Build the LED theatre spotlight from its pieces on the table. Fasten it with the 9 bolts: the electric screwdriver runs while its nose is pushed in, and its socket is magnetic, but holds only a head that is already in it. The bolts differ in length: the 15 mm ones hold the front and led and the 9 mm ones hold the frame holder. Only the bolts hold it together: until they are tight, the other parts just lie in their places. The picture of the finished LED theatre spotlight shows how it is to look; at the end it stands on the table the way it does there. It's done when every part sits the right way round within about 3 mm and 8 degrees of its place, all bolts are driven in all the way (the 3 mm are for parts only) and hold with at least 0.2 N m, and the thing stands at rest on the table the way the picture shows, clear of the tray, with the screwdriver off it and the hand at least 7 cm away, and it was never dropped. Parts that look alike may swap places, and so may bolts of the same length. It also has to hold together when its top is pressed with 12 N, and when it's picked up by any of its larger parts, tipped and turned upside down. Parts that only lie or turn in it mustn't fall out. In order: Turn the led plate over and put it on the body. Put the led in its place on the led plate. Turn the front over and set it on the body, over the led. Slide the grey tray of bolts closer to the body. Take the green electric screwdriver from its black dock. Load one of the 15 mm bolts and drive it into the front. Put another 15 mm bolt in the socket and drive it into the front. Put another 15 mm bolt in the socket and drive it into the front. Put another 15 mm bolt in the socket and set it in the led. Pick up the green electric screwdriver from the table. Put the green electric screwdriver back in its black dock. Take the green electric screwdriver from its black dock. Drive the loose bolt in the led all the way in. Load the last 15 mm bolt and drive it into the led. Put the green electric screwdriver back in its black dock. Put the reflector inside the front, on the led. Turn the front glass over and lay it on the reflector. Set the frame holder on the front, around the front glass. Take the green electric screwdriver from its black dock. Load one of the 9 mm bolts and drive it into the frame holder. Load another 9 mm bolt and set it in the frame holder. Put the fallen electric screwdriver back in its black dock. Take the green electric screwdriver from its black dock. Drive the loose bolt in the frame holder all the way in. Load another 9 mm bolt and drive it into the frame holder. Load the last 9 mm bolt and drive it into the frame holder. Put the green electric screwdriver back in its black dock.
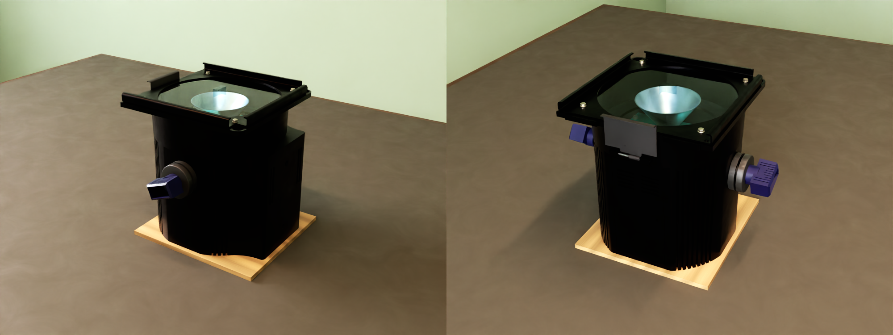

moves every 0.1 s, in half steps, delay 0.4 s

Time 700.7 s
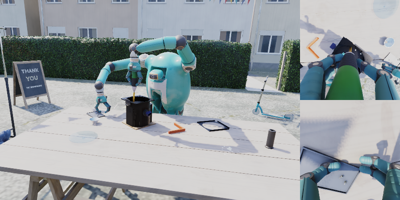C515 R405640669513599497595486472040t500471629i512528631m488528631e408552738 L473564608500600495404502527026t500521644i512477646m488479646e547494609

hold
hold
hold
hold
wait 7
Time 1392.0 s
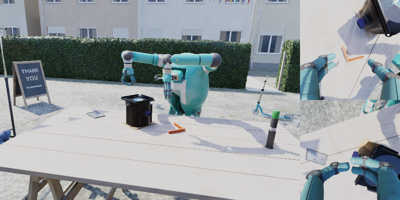C515 R457578661502600500594499465000t500492625i512508627m488509627e450524735 L532580592502600500495500600076t500551646i512459647m488457647e605520593

R461482595500454500500 L599496457501550498500t500491498i500510498m500510498
R463484591502456501500 L599494457501550498500t500499500i500499500m500499500
R469486573502464501500 L596494457500550500500t500499501i500497501m500497501
R478490548502476501500 L596496460500550500500t500501501m500495501
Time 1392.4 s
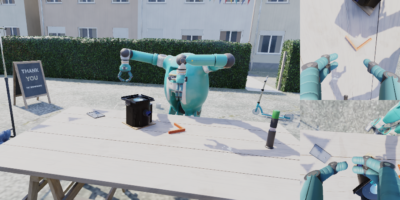C515 R449574682501600500600499499009t500486629i512512630m488512630e449521756 L553579583501600500532499595060t500541646i512463647m488463647e626519593

R489494526502486501500 L597498458500550500500
L599498457500552500500
L599496457501552498500
L598498461501550498500
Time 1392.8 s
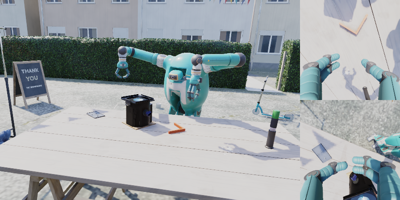C515 R441570701500600500595500530009t500486629i512513630m488512630e454517774 L574578573501600500565499576054t500537645i512466646m488466646e645518597

L597496463500550500500
L600494462500550500500
L600494462500550500500
L599496459500552500500
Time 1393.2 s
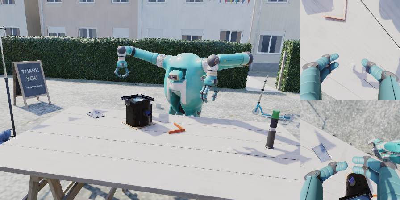C515 R439570704499600500593501536009t500486629i512513630m488512630e455516777 L596577564501600500589499546055t500537646i512465647m488464647e659516604

L597496458500552500500
L596498460500550500500
L596496460500550500500
L595496461498552499500
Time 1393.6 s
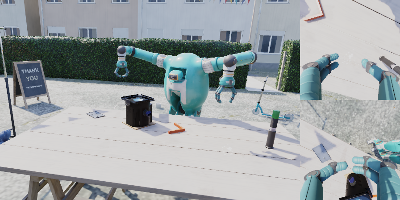C515 R439570704499600500593501536009t500486629i512513630m488512630e455516777 L617576556500600500599500511055t500537646i512465647m488464647e668514611

L595496461498552499500
L596496460498550499500
L596498460500550500500
L592498462500550500500
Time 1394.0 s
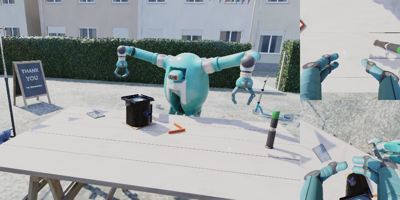C515 R439570704499600500593501536009t500486629i512513630m488512630e455516777 L639575547499600501596501473055t500537646i512465647m488464647e671513614

L574498471498540499500e479512478
L550500481498528499500
L527498489498516499500
hold
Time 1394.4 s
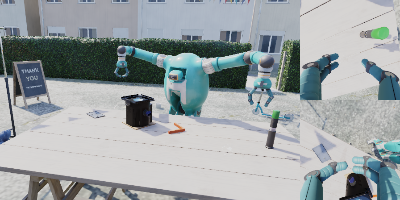C515 R439570704499600500593501536009t500486629i512513630m488512630e455516777 L660574538499600500579501439055t500537646i512465647m488464647e670515612

hold
hold
hold
hold
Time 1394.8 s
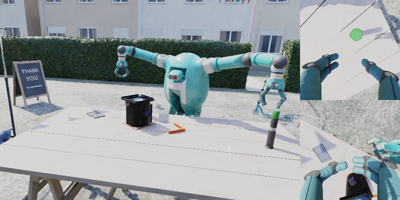C515 R439570704499600500593501536009t500486629i512513630m488512630e455516777 L672574534499600500564501423055t500537646i512465647m488464647e666518608

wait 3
B497501501
B486504503
B474508506
B469510507
B475508505
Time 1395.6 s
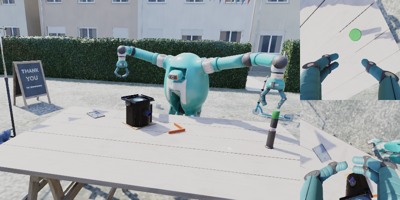C515 R439570704499600500593501536009t500486629i512513630m488512630e455516777 L672574534499600500564500423055t500537646i512465647m488464647e666518608

hold
hold
hold
hold
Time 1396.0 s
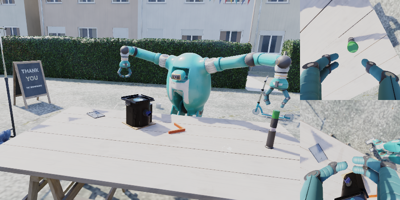C515 R448569707499600500593500537009t500486629i512513630m488512630e462516780 L683574540499600500565500424055t500537646i512465647m488464647e676518615

hold
hold
hold
hold
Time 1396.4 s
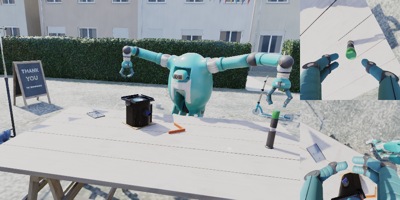C515 R449570708500600501593500538009t500486629i512513630m488512630e464516781 L684575542499600500565500424055t500537646i512465647m488464647e678518617

hold
hold
hold
hold
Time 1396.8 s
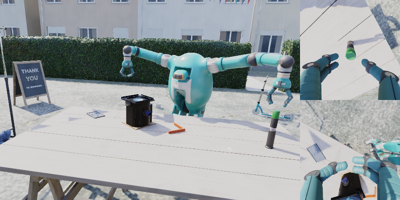C515 R450570708499600500593501538009t500486629i512513630m488512630e464516781 L685574542499600500565500424055t500537646i512465647m488464647e678518617

hold
hold
hold
hold
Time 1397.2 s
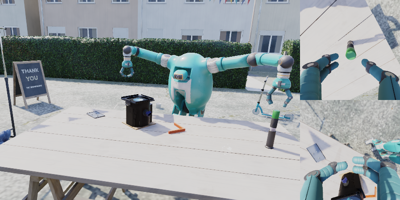C515 R450570708499600500593501538009t500486629i512513630m488512630e464516781 L685574542499600500565500424055t500537646i512465647m488464647e678518617

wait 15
L500506500
L501512498
L503516500
L503516500
L503512500
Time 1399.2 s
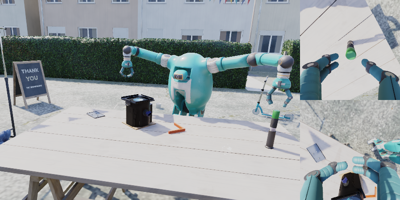C515 R450570708499600500593501538009t500486629i512513630m488512630e464516781 L685574542499600500565500424055t500537646i512465647m488464647e678518617

hold
hold
hold
hold
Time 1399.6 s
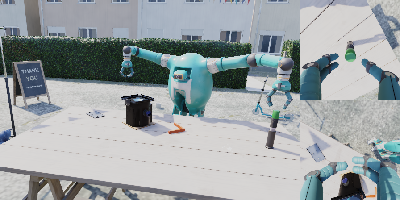C515 R450570708499600500593501538009t500486629i512513630m488512630e464516781 L686578542499600500565501424055t500537646i512465647m488464647e678519616

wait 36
L498506499
L498516499
L498524499
L500530500
L500534500502500501500
L500534497
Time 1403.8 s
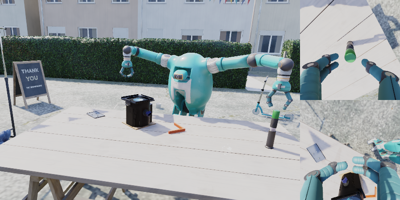C515 R450570708499600500593501538009t500486629i512513630m488512630e464516781 L686578542499600500565500424055t500537646i512465647m488464647e678519616

L498540499
L499550502
L499556502
L500558500
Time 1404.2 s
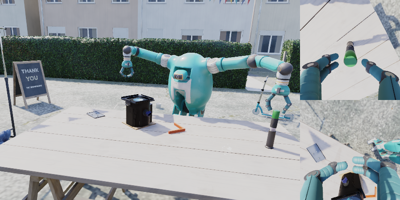C515 R450570708499600500593501538009t500486629i512513630m488512630e464516781 L686585542499600500565501424055t500537646i512465647m488464647e678521616

L500552500
L501540498
L501524498
hold
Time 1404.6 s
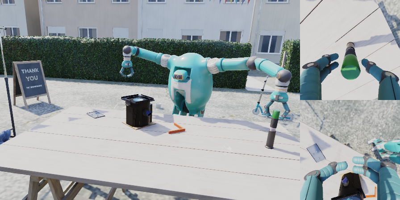C515 R450570708499600500593501538009t500486629i512513630m488512630e464516781 L685595542499600501565501424055t500537646i512465647m488464647e678525615

hold
hold
L500500500
hold
